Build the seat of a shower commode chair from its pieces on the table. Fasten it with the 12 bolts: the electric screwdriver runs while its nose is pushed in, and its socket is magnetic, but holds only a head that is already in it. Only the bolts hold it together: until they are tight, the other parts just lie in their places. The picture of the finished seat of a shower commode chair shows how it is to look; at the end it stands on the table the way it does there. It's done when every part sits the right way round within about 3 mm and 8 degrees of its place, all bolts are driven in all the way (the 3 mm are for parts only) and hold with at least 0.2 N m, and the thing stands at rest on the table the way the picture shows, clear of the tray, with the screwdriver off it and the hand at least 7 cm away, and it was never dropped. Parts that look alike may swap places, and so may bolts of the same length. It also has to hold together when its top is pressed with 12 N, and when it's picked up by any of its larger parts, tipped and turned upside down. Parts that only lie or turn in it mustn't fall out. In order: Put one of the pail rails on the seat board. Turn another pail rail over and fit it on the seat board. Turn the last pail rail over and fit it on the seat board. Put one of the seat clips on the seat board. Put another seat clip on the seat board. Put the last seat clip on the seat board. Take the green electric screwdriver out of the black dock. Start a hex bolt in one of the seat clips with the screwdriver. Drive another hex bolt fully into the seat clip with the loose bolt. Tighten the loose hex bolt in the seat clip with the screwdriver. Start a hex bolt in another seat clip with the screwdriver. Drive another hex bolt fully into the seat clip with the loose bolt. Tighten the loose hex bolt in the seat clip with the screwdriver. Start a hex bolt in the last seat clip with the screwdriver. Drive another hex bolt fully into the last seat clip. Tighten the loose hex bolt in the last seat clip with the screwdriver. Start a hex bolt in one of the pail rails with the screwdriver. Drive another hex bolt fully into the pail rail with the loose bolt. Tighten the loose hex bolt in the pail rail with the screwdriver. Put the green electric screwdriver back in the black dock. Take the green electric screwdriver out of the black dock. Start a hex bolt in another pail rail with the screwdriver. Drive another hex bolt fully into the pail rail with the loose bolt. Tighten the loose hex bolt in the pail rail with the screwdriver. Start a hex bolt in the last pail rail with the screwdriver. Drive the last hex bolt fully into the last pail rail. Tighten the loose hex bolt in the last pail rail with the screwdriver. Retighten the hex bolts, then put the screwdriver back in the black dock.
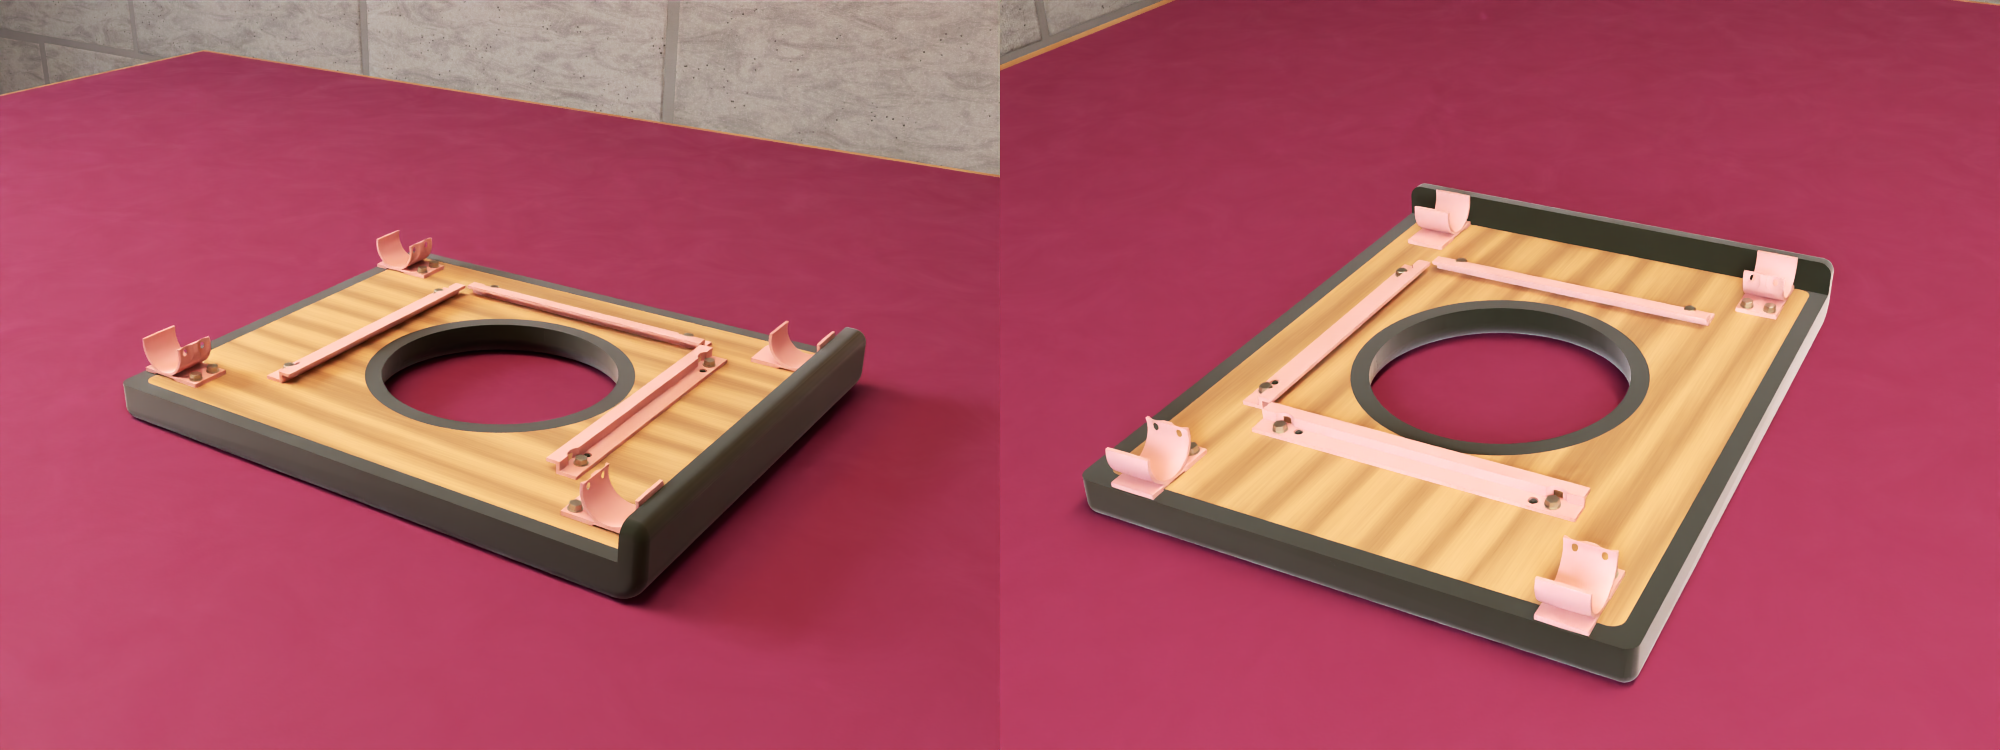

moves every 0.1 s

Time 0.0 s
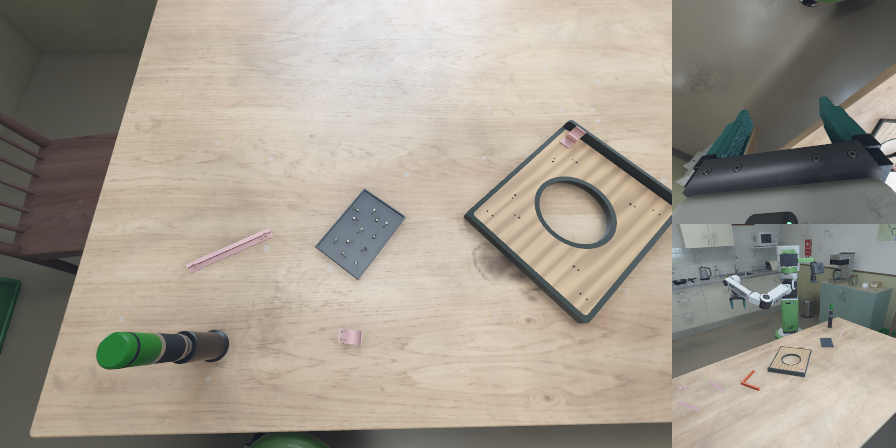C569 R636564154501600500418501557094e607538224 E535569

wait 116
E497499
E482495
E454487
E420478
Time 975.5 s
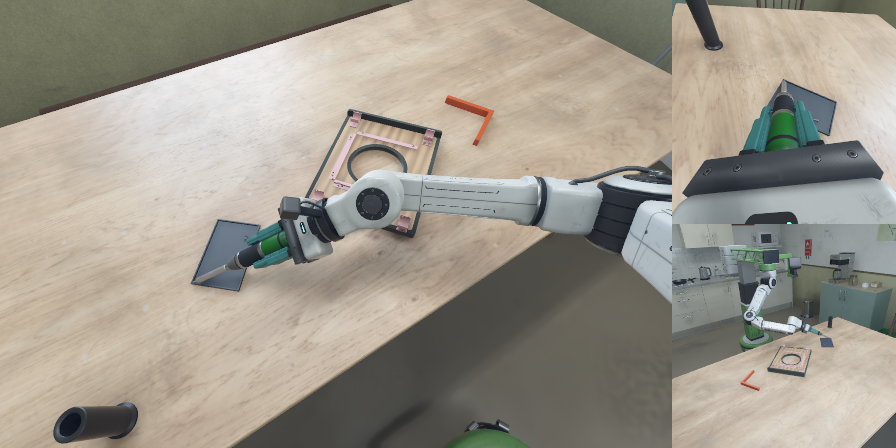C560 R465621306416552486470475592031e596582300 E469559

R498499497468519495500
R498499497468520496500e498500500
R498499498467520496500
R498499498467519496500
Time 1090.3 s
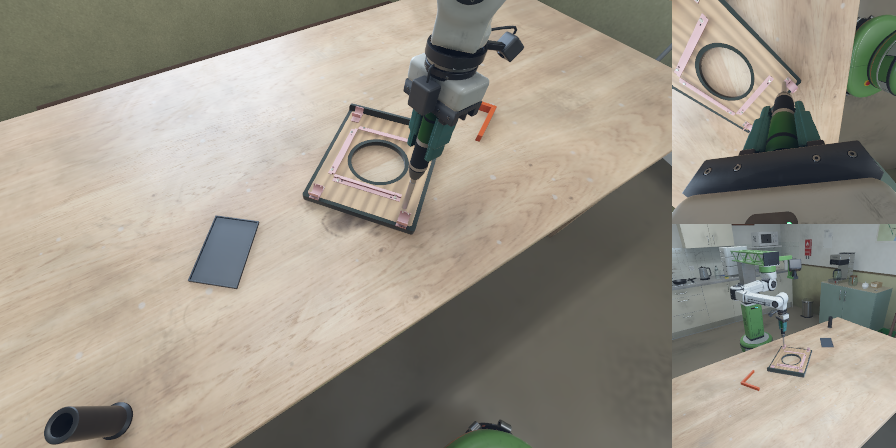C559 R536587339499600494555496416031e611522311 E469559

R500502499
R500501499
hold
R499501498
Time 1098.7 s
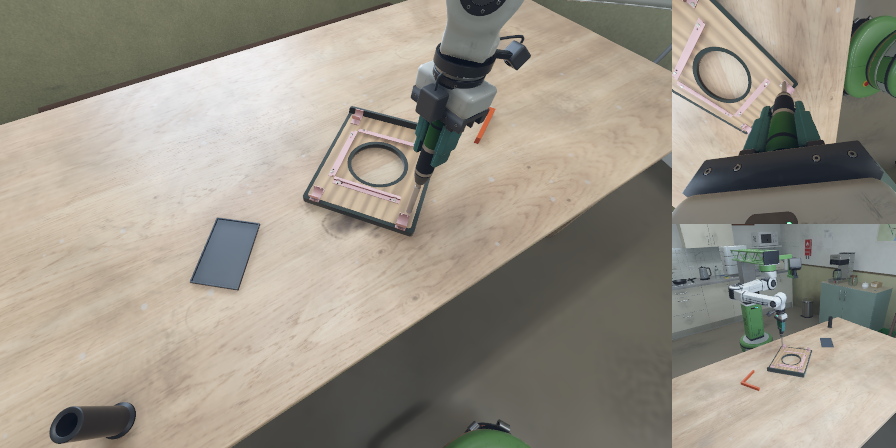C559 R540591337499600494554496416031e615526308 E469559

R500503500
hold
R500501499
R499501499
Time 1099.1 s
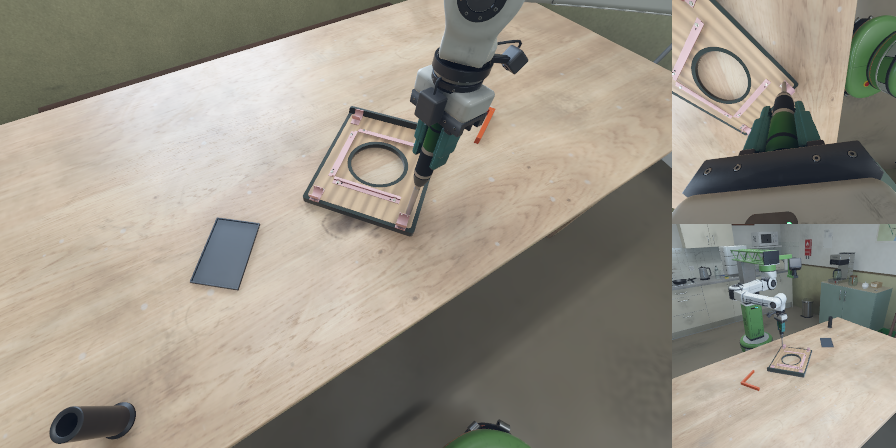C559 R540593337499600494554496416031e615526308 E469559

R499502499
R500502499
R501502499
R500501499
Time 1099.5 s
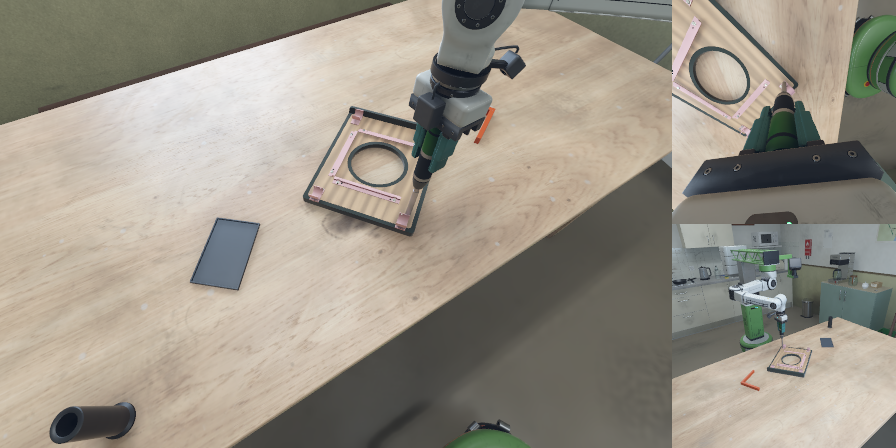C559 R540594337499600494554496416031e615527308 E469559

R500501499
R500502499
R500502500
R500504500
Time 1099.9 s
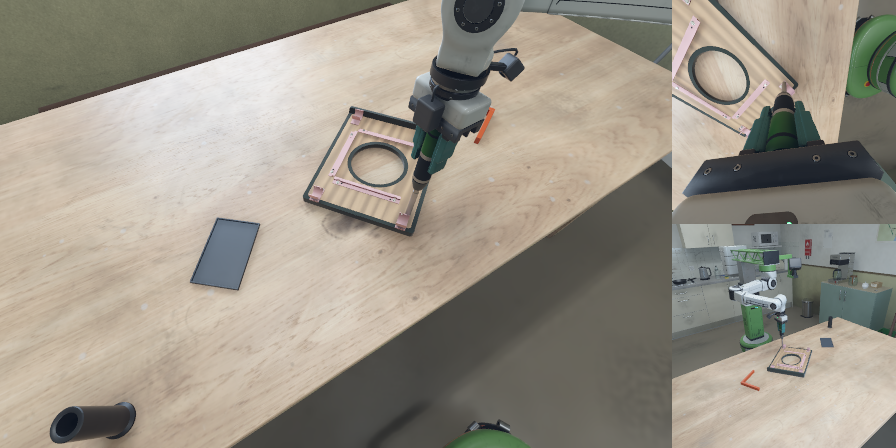C559 R539595336499600494554496416031e615527308 E469559

R500506500
R500506500
R500506499
hold
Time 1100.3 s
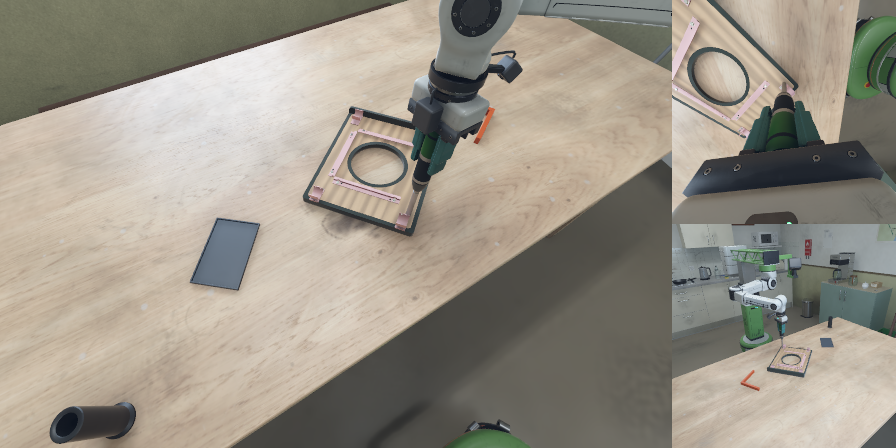C559 R539596336499600494554495416031e615528308 E469559

hold
hold
R500504500
hold
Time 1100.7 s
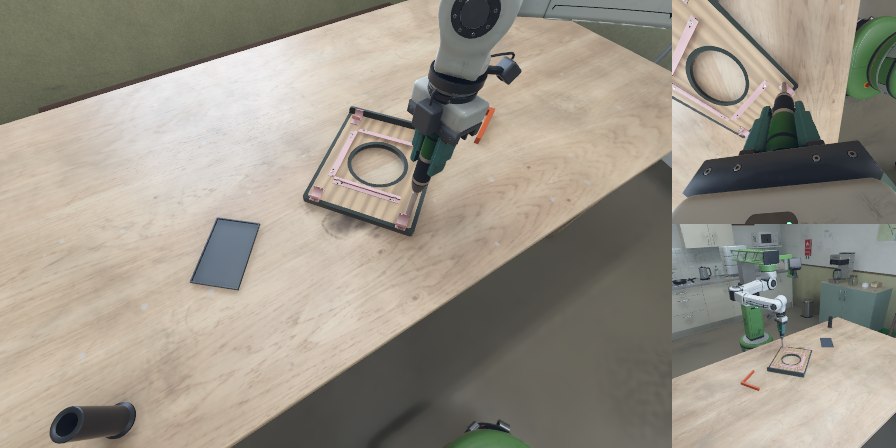C559 R539596336499600494555495416031e615528308 E469559

hold
hold
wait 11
R500502500
R500499500
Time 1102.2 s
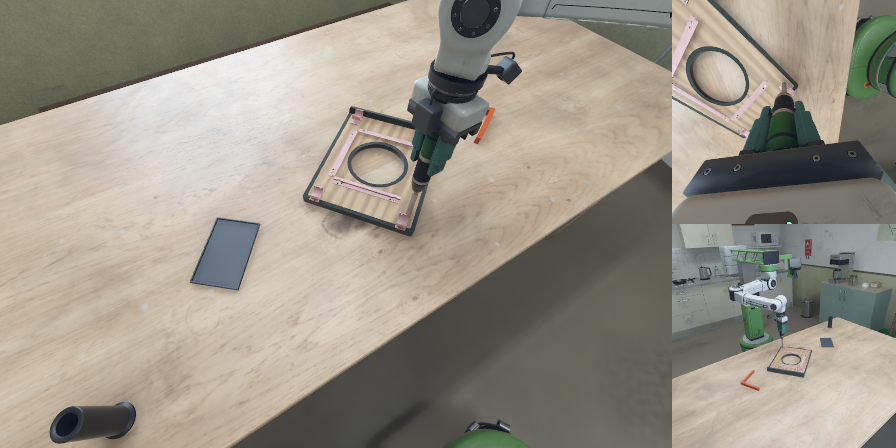C559 R539596336499600494554495416031e615528308 E469559

R502499504497500502500
R504501511492500504500
R507504519486500506500
R509507525481500508500
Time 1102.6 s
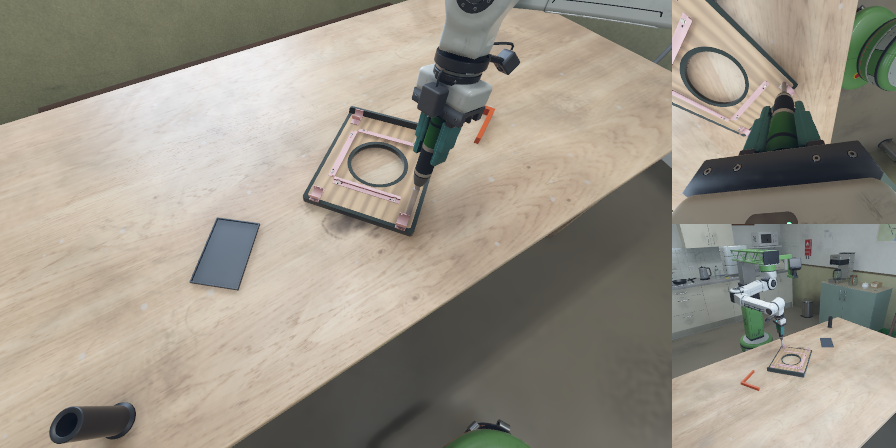C559 R542596342493597479555486418031e614531309 E469559

R510510527480501508500
R509511524482501508500
R506508517488500506500
R504503510493500504500
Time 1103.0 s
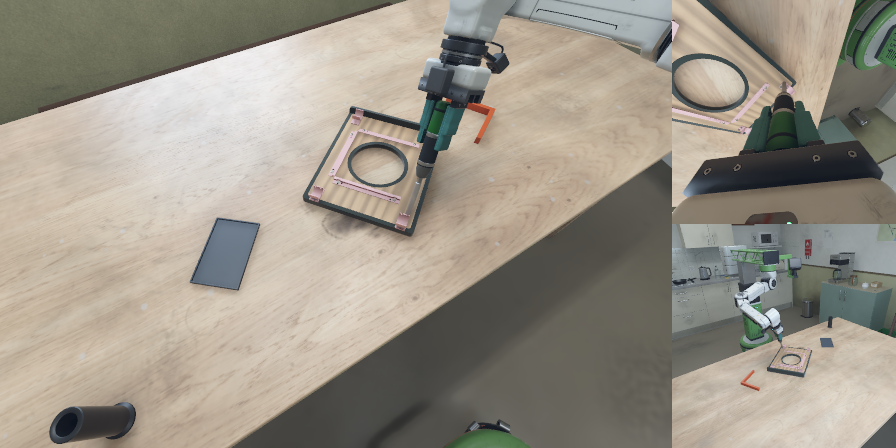C559 R545600351484588456557472423031e606539313 E469559

R502495505
R501487503
R502483505502500500500
R504485511504500498500
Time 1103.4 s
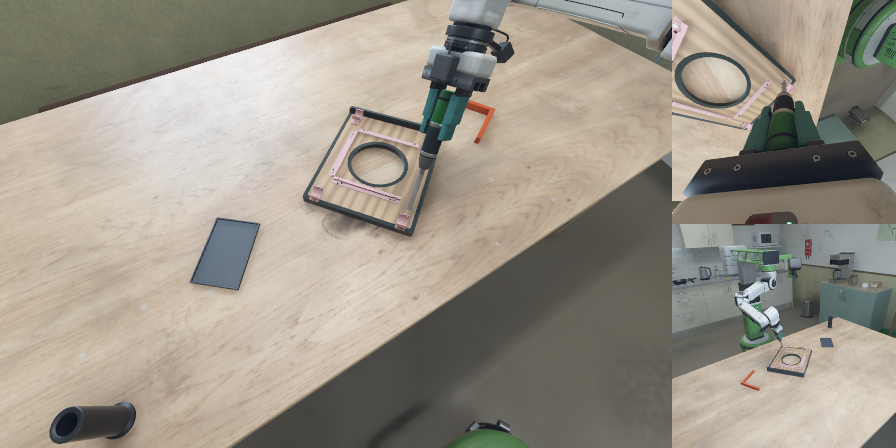C559 R546595353483589457557473423031e606537314 E469559

R508487518508500497500
R510488524511500496500
R511489526512500495500
R510491527513500495500
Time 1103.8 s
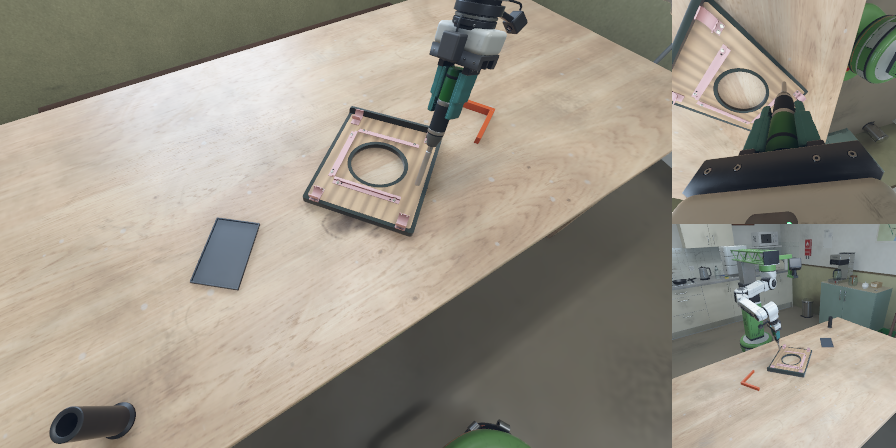C559 R550591363489595471556482419031e605531315 E469559

R511492527513500495500
R511493527513500495500
R510494527513500495500
R510495527513500495500
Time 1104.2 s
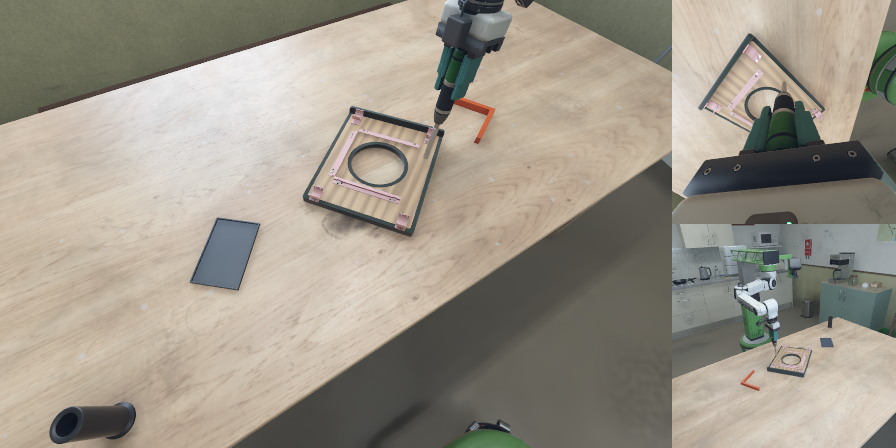C559 R555588375497599490555494417031e605525315 E469559

R510496526512500495500
R509496524512500495500
R507497519510500496500
R505498512506500497500
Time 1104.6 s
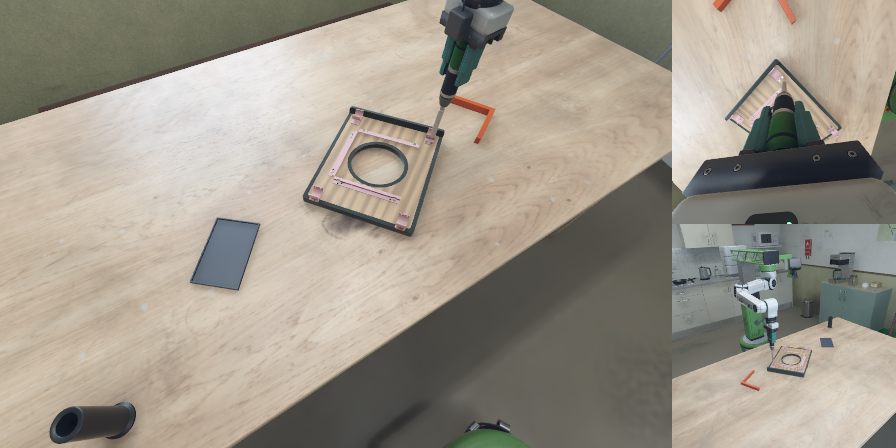C559 R558588384503600505555503416031e604522315 E469559

R503499506503500499500
hold
hold
hold
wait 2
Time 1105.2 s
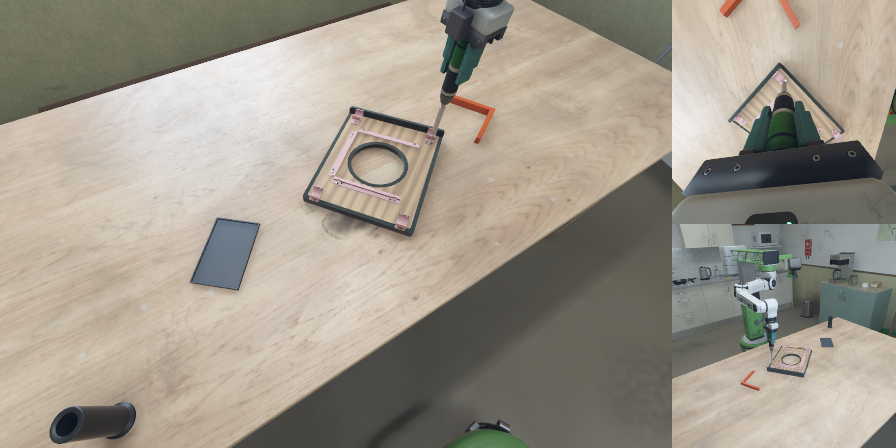C559 R559588385504600507555504416031e604522315 E469559

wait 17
R500500500
R500502499
R500503499
R500503499
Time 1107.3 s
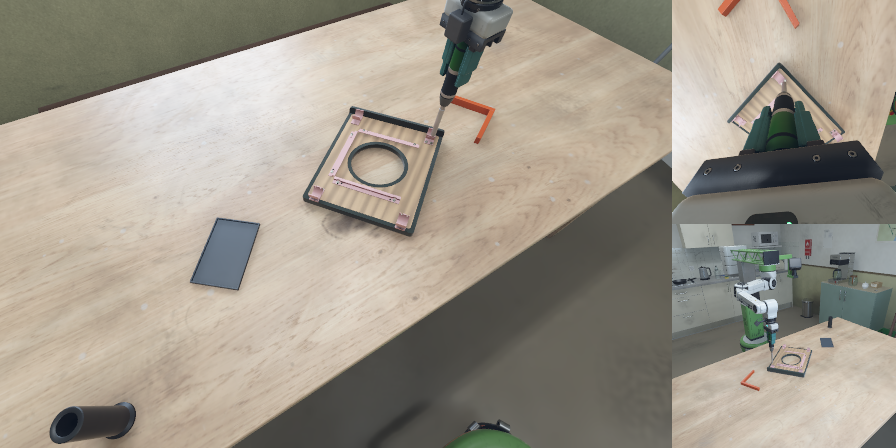C559 R559589385504600507555504416031e605522315 E469559

R500504499
R501505499
R501505499
R501504499
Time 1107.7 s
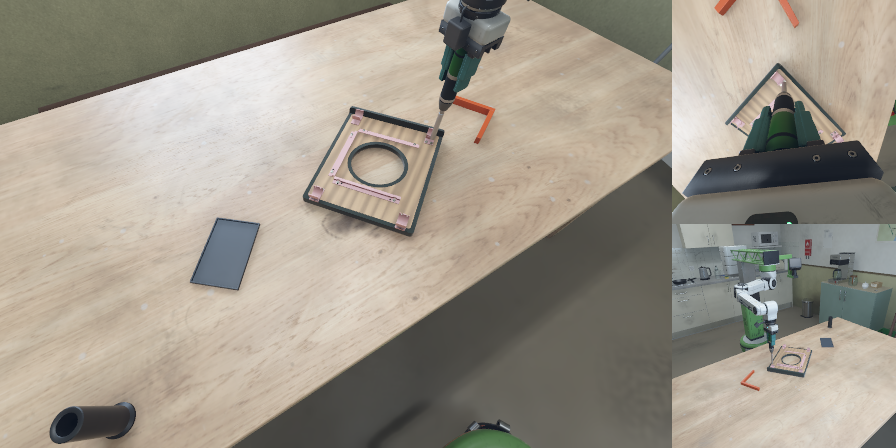C559 R559592385504600507555504416031e605523315 E469559

R501502499
R501501499
R501501500
R501501500
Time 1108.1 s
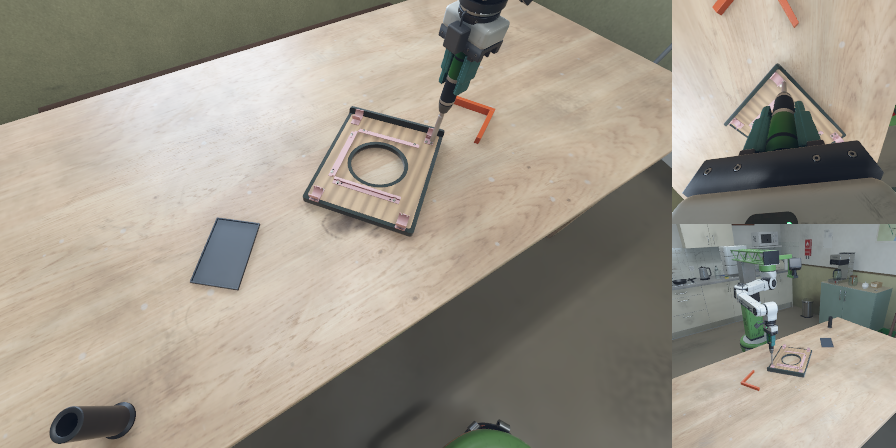C559 R559593385504600507555504416031e605524315 E469559

R500501500
R500501500
R500502500
R500502500
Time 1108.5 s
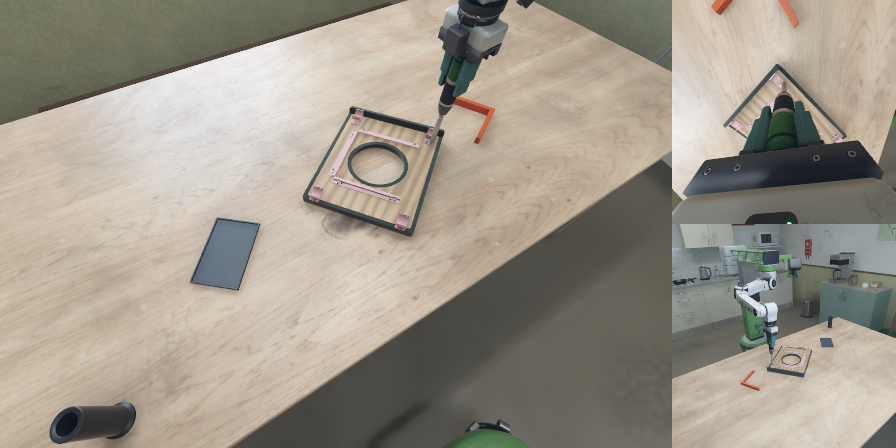C559 R559594385504600507555504416031e605525315 E469559

R500502500
R500501500
R500502500
R499503500
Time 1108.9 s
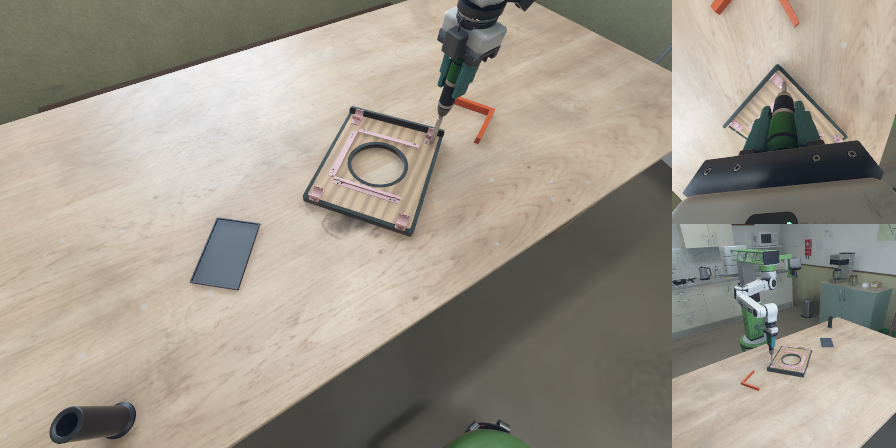C559 R559595385504600507555504416031e605525315 E469559

R499505500
R500506500
R500506500
R500506500
